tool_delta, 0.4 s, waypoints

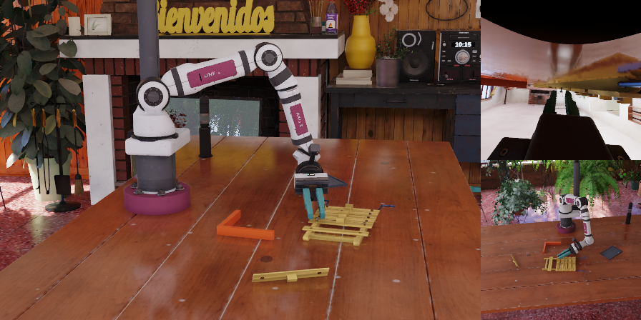R 171 486 1517, 1 35 -94, 100 -1 1, 16. Camera 514, 0 23 97, 100 1 0

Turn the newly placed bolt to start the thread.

R491500498500502498500
